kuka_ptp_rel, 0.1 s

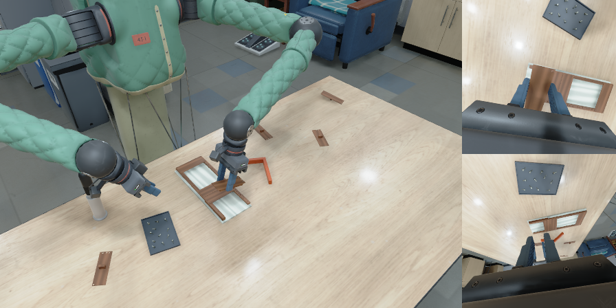R joints 113 64 -124 104 -53 58 114, 742 -349 990, 0 55 -84, -100 0 1, 20. L joints 88 20 -100 93 -87 65 -20, 777 -128 897, -2 -26 -96, -100 2 1, 38. Torso joints 667. Base. Camera 1422 -591 1693, -61 46 -65, 62 78 -2

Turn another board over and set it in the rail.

R: PTP_REL {A1 0.32, A2 -1.10, A3 -0.26, A4 0.11, A5 -5.55, A6 2.83, A7 3.58}
L: PTP_REL {A1 0.17, A2 -1.41, A3 -1.47, A4 -1.17, A5 -0.95, A6 1.41, A7 0.39}
L: GRIP(34.5)
SET_torso({t1 -4.2})
